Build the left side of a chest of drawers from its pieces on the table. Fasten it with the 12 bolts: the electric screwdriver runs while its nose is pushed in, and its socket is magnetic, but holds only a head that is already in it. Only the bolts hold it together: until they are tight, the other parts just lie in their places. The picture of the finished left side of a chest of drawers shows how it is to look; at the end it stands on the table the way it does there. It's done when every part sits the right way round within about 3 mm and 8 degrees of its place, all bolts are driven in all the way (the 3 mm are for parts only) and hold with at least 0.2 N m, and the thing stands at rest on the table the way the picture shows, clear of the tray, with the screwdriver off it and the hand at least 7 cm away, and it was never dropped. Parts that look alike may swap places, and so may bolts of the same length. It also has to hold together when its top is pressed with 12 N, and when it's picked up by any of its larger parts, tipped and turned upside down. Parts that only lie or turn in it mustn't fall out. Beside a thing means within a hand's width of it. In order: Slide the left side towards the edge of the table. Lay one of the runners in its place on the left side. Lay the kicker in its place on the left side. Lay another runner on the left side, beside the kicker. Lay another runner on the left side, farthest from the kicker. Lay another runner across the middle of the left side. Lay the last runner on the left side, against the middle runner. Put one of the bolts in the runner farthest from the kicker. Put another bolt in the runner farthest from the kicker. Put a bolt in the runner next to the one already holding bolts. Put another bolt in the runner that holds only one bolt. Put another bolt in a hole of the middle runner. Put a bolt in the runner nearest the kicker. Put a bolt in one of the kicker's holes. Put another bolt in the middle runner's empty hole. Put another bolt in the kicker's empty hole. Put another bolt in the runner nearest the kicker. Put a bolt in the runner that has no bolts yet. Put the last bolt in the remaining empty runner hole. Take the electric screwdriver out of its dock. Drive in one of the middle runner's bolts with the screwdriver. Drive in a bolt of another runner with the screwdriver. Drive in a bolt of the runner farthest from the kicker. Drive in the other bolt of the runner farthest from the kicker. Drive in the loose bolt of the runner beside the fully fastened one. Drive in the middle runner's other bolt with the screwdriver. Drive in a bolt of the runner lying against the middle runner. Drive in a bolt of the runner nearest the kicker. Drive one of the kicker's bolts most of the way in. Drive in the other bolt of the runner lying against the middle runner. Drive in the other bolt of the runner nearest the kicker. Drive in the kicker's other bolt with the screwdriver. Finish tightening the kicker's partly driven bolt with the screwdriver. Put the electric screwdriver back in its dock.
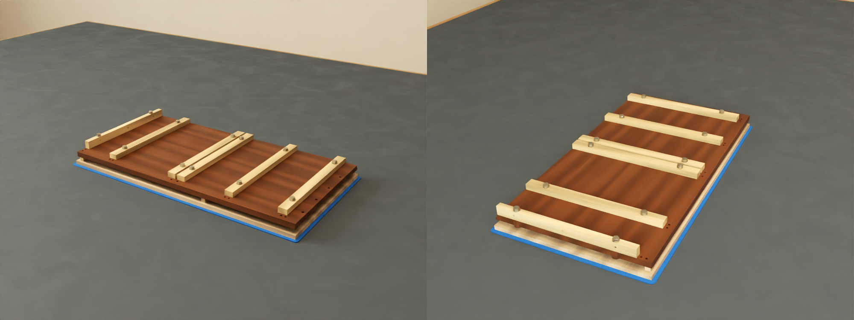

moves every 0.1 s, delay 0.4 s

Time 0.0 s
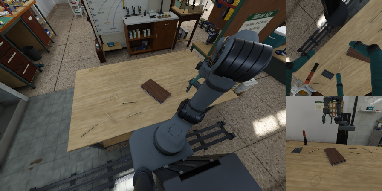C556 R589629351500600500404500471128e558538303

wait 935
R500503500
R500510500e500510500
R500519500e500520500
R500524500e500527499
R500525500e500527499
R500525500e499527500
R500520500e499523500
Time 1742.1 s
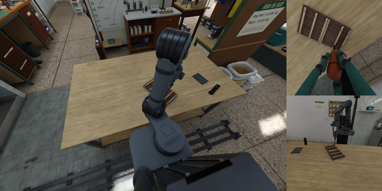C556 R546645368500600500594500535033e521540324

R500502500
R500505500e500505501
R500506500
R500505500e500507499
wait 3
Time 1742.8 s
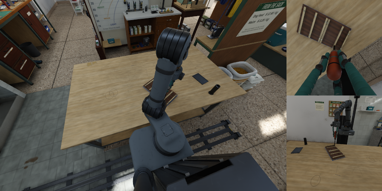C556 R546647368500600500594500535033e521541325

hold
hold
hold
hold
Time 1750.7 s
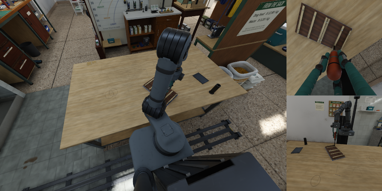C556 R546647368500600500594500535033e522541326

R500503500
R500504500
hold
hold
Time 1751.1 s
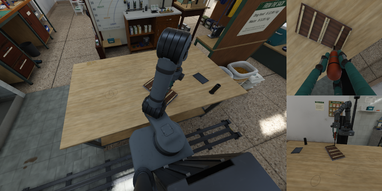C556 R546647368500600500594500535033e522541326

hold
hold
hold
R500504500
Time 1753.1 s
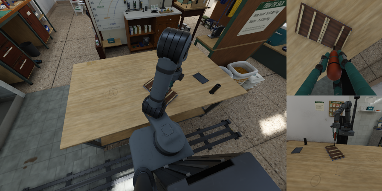C556 R546648368500600501594500535033e522541326

R500504500
hold
hold
hold
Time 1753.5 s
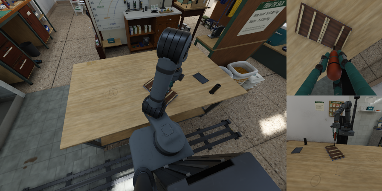C556 R546648368500600501594500535033e522541326

hold
hold
R500504500
hold
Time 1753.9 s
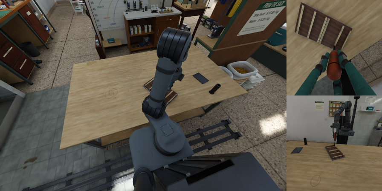C556 R546648368500600500594500535033e522541326

hold
hold
hold
hold
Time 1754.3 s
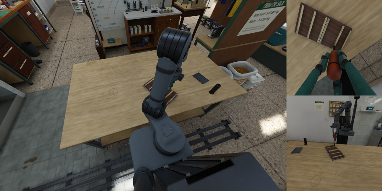C556 R546649368500600500594500535033e522541326

hold
hold
R500504500
hold
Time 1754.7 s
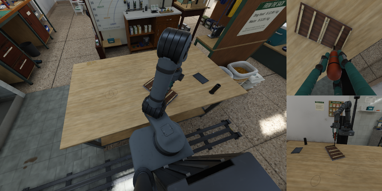C556 R546649368500600500594500535033e522541326

hold
hold
hold
hold
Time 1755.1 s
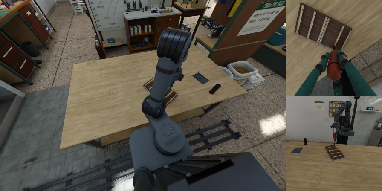C556 R546649368500600500594500535033e522541326

hold
R500504499
hold
hold
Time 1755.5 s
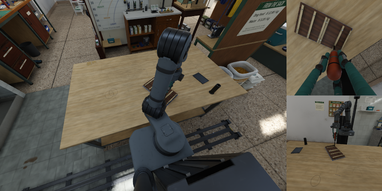C556 R546649368500600500594500535033e522541326

hold
hold
hold
hold
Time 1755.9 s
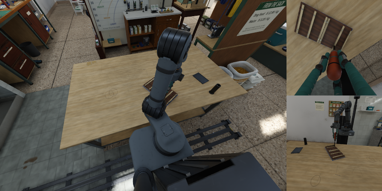C556 R546649368500600501593500535033e522541326

R499504500
hold
hold
hold
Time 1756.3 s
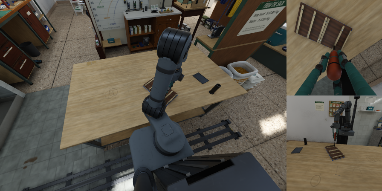C556 R546649368500600501594500535033e522541326

hold
hold
hold
hold
hold
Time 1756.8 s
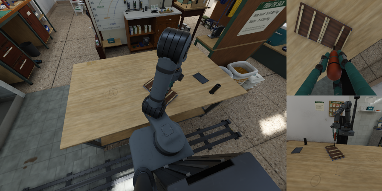C556 R546649368500600500594500535033e522541326

hold
hold
hold
hold
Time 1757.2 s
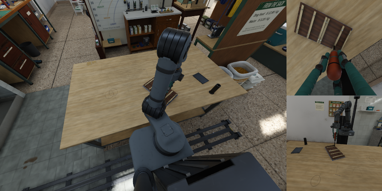C556 R546649368500600500594500535033e522541326

hold
hold
hold
hold
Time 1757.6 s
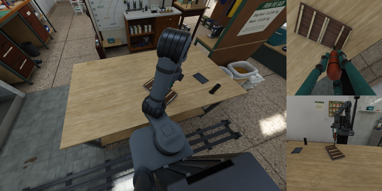C556 R546649368500600500594500535033e522541326

hold
hold
hold
hold
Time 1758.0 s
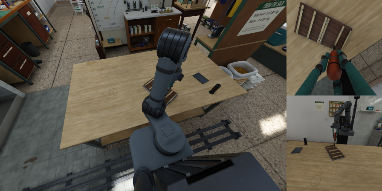C556 R546649368500600500594500535033e522541326

hold
hold
hold
hold
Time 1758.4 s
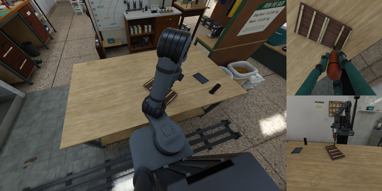C556 R546649368500600500594500535033e522541326

hold
hold
hold
hold
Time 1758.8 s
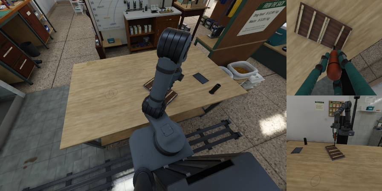C556 R546649368500600500594500535033e522541326

hold
hold
hold
hold
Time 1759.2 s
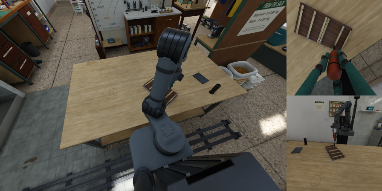C556 R546649368500600500594500535033e522541326

hold
hold
hold
hold
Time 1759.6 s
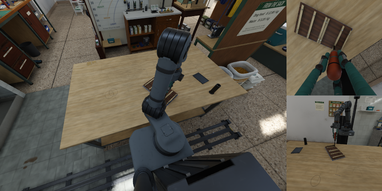C556 R546649368500600500594500535033e522541326

hold
hold
hold
hold
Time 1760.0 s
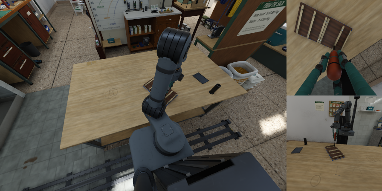C556 R546649368500600500594500535033e522541326

hold
hold
hold
hold
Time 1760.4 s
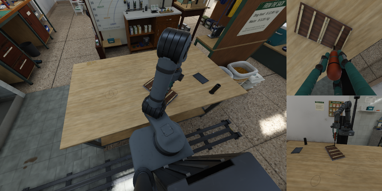C556 R546649368500600500594500535033e522541326

hold
hold
hold
hold
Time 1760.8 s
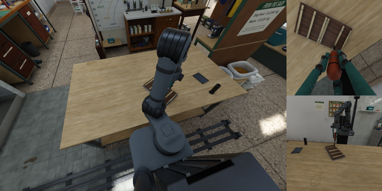C556 R546649368500600500594500535033e522541326

hold
hold
hold
hold
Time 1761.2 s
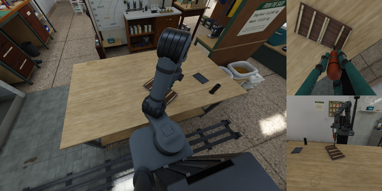C556 R546649368500600500594500535033e522541326

hold
hold
hold
hold
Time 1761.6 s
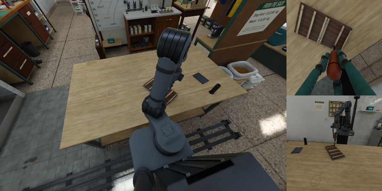C556 R546649368500600500594500535033e522541326

hold
hold
hold
hold
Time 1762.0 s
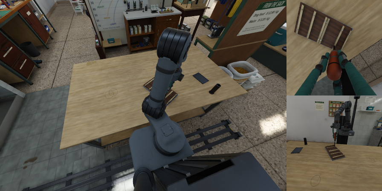C556 R546649368500600500594500535033e522541326

hold
hold
hold
hold
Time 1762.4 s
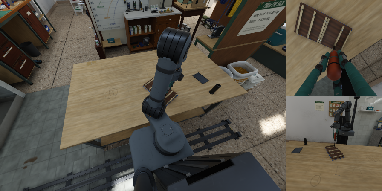C556 R546649368500600500594500535033e522541326

hold
hold
hold
hold
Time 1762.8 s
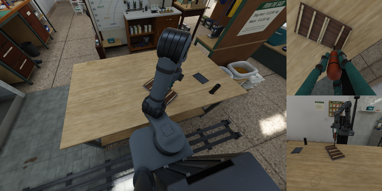C556 R546649368500600500594500535033e522541326

hold
hold
hold
R500503499
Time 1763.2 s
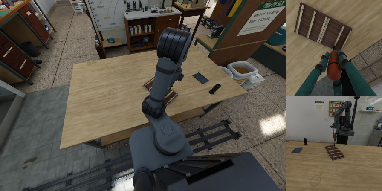C556 R546649368500600500594500535033e522541326

R500502499
R500500499
R500499499
R500499499
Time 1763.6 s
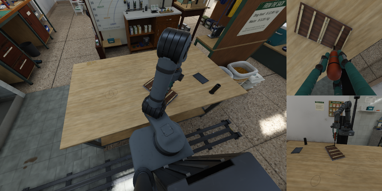C556 R546649368500600501594500535033e522541326

R500498500
R500497500
R500496500
R500493499
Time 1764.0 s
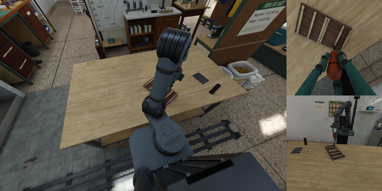C556 R546648368500600501594500535033e522541325

R501489497500498500500
R503488495500494500500
R504489491500486500500
R505491489500478500500
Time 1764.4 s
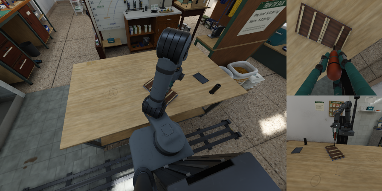C556 R546647368500600500594500535033e521541325

R507493488500472500500
R508495487499470501500
R507497488499472501500
R506498489500476500500
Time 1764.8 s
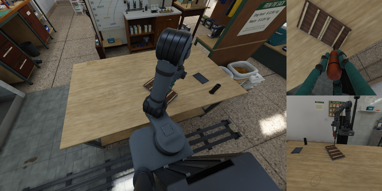C556 R548642364500600501582499557033e520539320

R505499491500482500500
R504499493500488500500
R502499497500494500500
R501499499
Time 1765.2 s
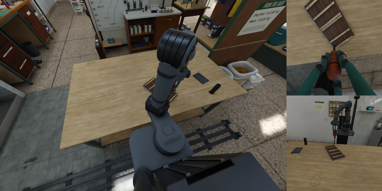C556 R551641359500600500557500582033e521538317

hold
hold
hold
hold
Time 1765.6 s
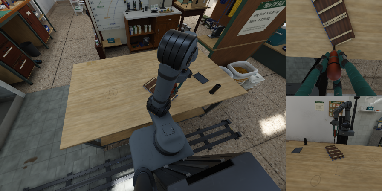C556 R552641358500600501547500588033e521538316

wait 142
R501500500
R503501501
R504502502
R505502502
R505503502
R504504502
R502504501
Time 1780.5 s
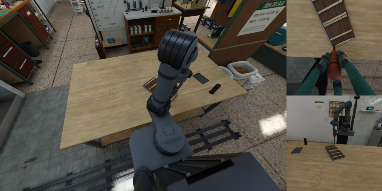C556 R553641358500600500547500588033e523538317

R500504500
hold
hold
hold
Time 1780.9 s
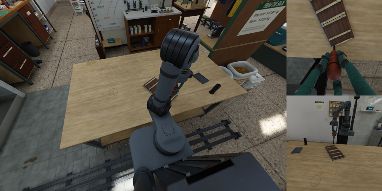C556 R555643359500600500547500588033e524539319

R500499500
hold
hold
hold
hold
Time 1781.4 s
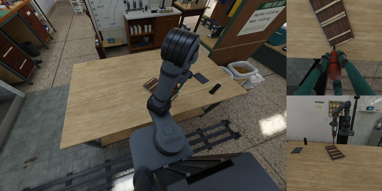C556 R555644359500600501547500588033e524539319

hold
hold
hold
hold
hold
hold
hold
hold
hold
hold
hold
hold
hold
hold
hold
hold
hold
hold
hold
R501498500
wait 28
R500501500
R500502500e498505501
R499502500
hold
